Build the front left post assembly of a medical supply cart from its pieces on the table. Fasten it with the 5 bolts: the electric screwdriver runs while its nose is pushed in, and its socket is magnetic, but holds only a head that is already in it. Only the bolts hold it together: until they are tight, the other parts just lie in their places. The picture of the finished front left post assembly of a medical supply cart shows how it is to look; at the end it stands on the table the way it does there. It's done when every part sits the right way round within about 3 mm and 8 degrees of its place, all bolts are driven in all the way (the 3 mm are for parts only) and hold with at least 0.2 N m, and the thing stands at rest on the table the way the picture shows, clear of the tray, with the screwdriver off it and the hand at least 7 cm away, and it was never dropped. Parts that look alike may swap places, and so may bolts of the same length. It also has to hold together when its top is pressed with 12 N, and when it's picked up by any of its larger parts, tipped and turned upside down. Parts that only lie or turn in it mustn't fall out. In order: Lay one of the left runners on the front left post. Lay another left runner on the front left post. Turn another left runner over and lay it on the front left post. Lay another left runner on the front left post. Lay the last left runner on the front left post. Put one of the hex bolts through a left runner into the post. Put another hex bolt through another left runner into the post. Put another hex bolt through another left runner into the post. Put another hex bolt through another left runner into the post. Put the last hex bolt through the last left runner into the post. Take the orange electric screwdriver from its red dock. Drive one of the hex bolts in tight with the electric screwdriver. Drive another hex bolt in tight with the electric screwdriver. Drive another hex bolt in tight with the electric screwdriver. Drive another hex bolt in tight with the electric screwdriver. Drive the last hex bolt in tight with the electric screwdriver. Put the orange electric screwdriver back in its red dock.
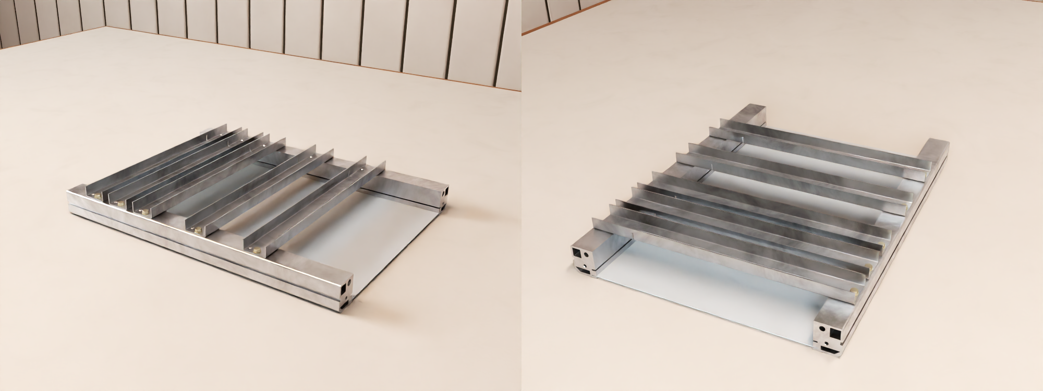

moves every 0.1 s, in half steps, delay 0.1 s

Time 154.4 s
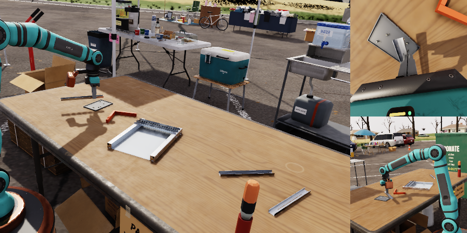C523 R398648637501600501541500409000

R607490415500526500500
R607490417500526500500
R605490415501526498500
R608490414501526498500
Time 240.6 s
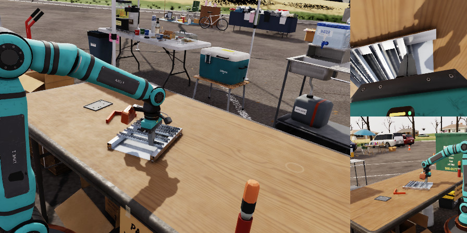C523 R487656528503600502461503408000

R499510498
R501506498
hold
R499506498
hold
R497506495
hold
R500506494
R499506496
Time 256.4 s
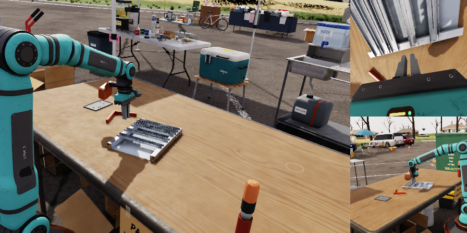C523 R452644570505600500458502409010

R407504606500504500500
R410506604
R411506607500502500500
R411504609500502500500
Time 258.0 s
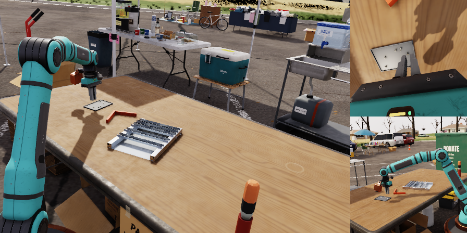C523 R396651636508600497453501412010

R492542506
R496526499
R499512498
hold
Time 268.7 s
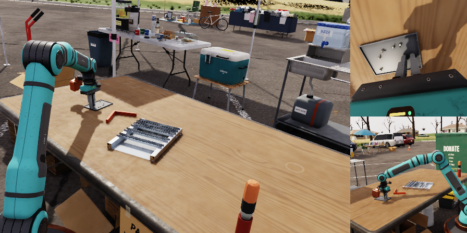C523 R394662641508600497452501412010

R501506498
hold
R501496498
hold
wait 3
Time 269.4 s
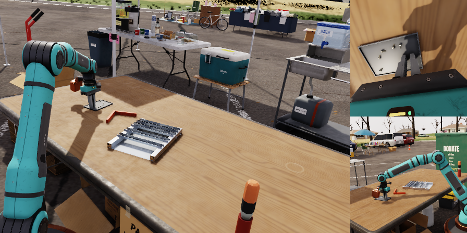C523 R394663641508600497452501412010

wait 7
R499486498
R499478496
R499472496
R501474496
hold
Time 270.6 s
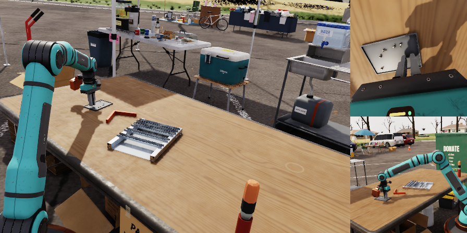C523 R394660641508600497452501412010

R501490498
hold
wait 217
R501496498500502500500
R505492504500508500500
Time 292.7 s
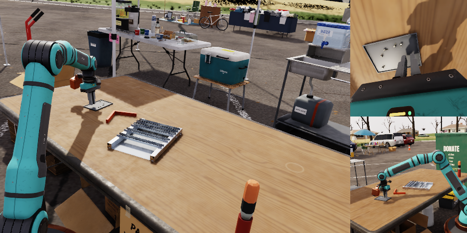C523 R394659641508600497452501412010

R510490514500518500500
R524490532500534500500
R534494548500548500500
R542496561500560500500
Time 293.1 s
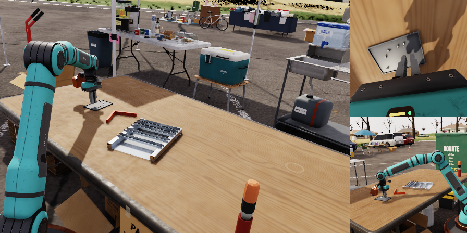C523 R396658644508600496442501419010

R544500561500562500500
R541500556502558501500
R534500546502548501500
R526504531502534501500
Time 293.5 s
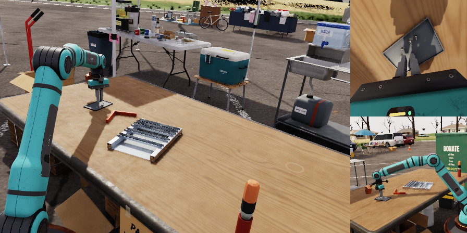C523 R403658653505600494419501442010

R518506518500522500500
R510504509500512500500
hold
hold
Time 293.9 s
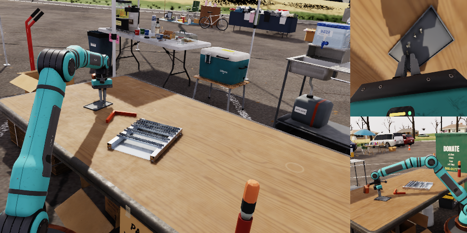C523 R406660657504600494412501453010

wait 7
R501498496
R501502498
R501506498
R501508498501502498500
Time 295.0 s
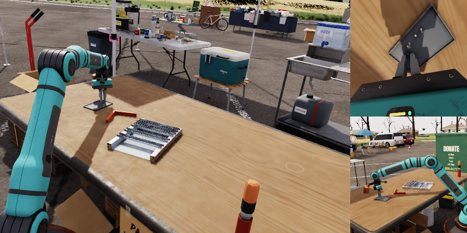C523 R406660657504600494412501453010

R499510498
R499508496
R499508496
R501508498
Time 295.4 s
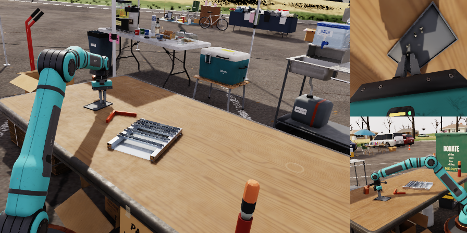C523 R406662657505600494411502454010

R501506498
R501504498
R501496498
hold
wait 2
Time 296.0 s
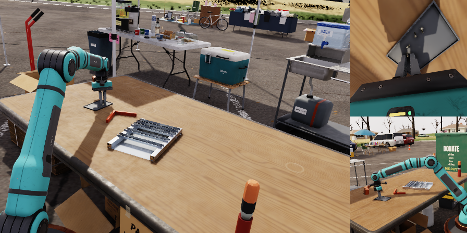C523 R406663657505600494411502454010

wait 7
R501496498500500500490
hold
hold
hold
hold
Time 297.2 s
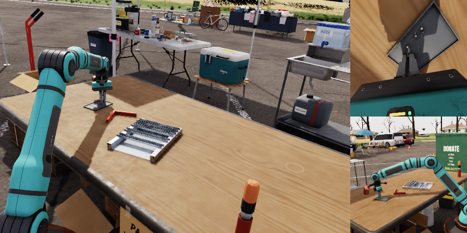C523 R406663657505600494411502454006

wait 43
R501494498
R501480498
R503464497502500501500
R513442485507506504500
R528430471513512506500
R549440450520520510500
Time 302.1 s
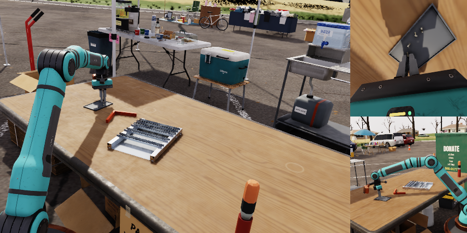C523 R406659657505600494411502454006

R565456432528526513500
R574474420532530512500
R576480414536534511500
R578484415537534509500
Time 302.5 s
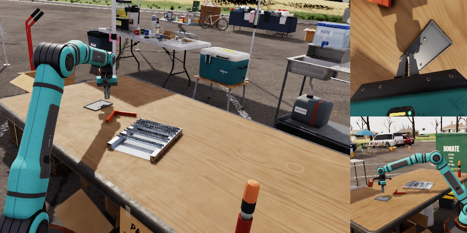C523 R415651648499600507406501466006

R580484416537534509500
R582482416536534507500
R582480416536534505500
R584478415537534503500
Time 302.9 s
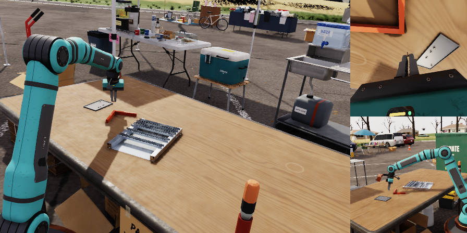C523 R427649635497596528401501484006

R587476413537534501500
R587476413538534499500
R587478413537534496500
R587478413537534495500
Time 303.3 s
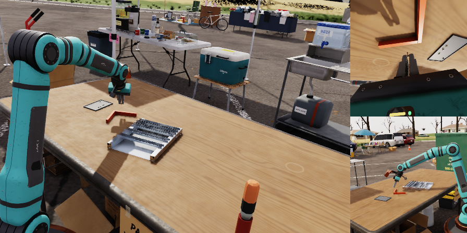C523 R440646622502588547400501503006

R587478413538534493500
R587476412536534492500
R585476413536534490500
R580486416533532489500
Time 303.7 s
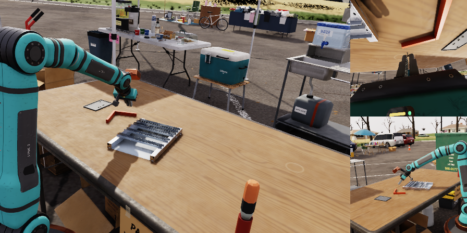C523 R454643608514577563402501521006

R569498425528528490500
R553522443521520492500
R536540463514514494500
R523546480
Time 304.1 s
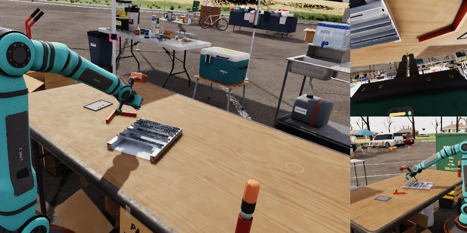C523 R465642596528564571407501536006

R514540490
R508524494
hold
hold
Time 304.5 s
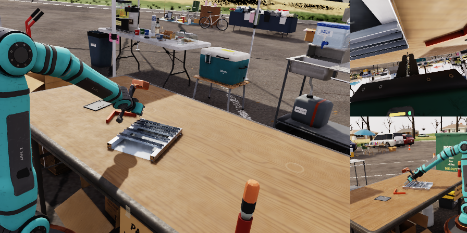C523 R468649594531561572408501539006

hold
hold
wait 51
R497504497
R496514493
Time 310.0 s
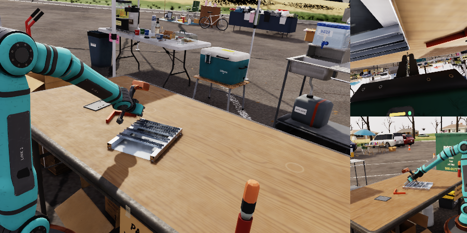C523 R468650594531562572408501539006

R496520493
R498522493
R499516498
hold
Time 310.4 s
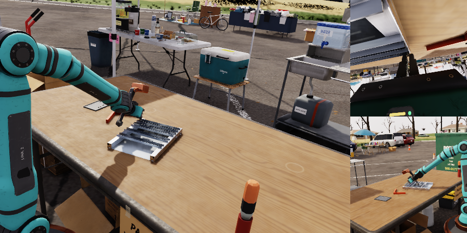C523 R468653593531562572408501539006

R499502502
R501500504
R501500502
R500500500
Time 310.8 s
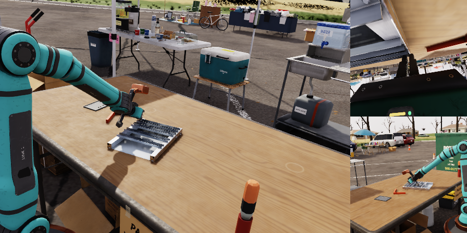C523 R468654594531562572408501539006

hold
hold
hold
hold
hold
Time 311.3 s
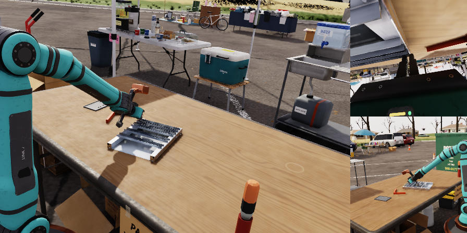C523 R468654594531561573408501539006

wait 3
R501502496
R502502494
hold
hold
R498498499
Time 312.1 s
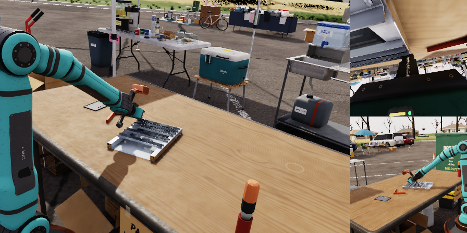C523 R468654593531562572408501539006

R498498499
R496498499
R497498497
R497498495
R500496494
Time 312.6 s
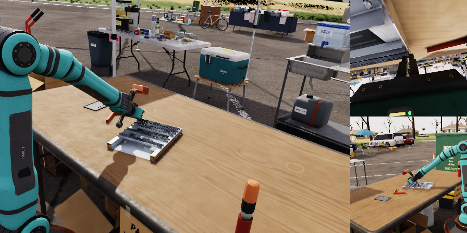C523 R468654593531562572408501539006

hold
R501496496
R499498498
R499500498
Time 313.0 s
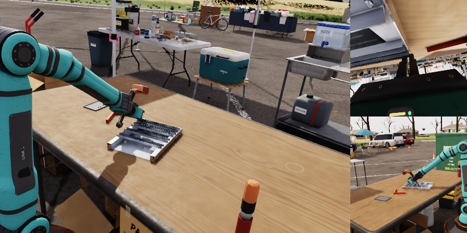C523 R468654593531561573408501539006

R497500497
hold
hold
hold
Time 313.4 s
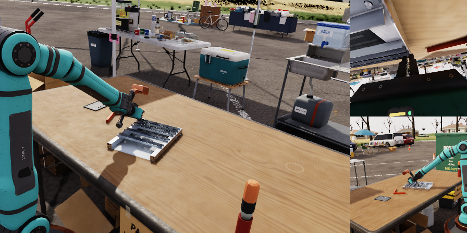C523 R468654593531561572408501539006

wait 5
R499500498500500500514
R499500498500500500505
hold
hold
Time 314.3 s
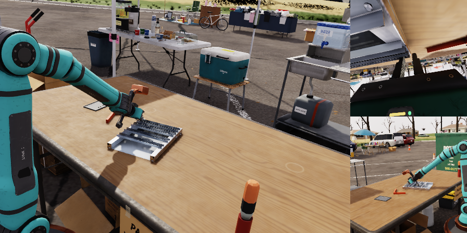C523 R467655593531561572408501539012

hold
hold
hold
hold
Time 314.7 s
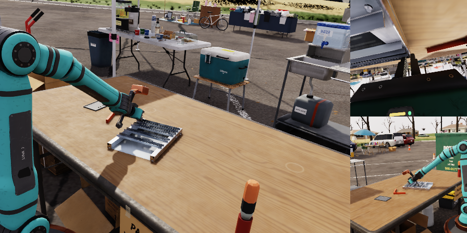C523 R467655593531562572408501539011

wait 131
R499490498
R501474498
R499458498
R498444499
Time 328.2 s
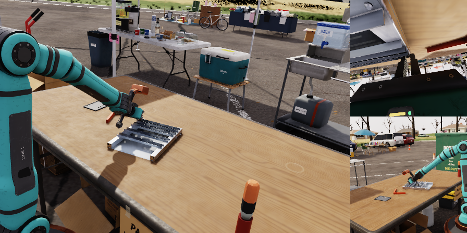C523 R467654593531561572408501539011

R496438501498500501500
R495434503
R492430506495500503500
R483416514493502504500
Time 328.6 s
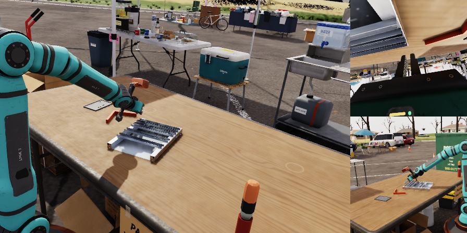C523 R467645593531562572408501539011

R473402521488502505500
R460392534484502506500
R453388544479504506500
R446388553478504510500
